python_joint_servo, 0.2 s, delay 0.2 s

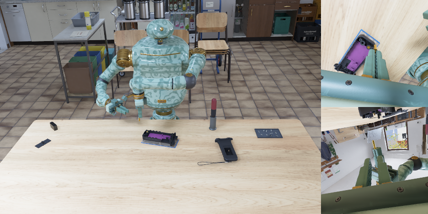R joints -25 39 11 129 -75 45 -91, 374 -210 152, 58 81 -9, -81 58 0, 13. L joints 93 -7 -86 79 -135 114 -32, 438 -111 163, 0 0 -100, -98 -18 0, 2. Torso joints 274. Base. Camera 1987 142 1078, -87 -7 -48, -6 100 -4
right.servo_j([-0.428, 0.686, 0.188, 2.256, -1.306, 0.783, -1.588])
right.gripper.move(0.013)
left.servo_j([1.630, -0.124, -1.501, 1.378, -2.361, 1.998, -0.553])
left.gripper.move(0.002)
torso.move(0.274)
base.move(0.000, 0.000, 0.000)

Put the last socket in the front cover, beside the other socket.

right.servo_j([-0.428, 0.686, 0.189, 2.256, -1.305, 0.784, -1.588])
left.servo_j([1.534, -0.040, -1.531, 1.368, -2.406, 1.916, -0.601])
left.gripper.move(0.000)
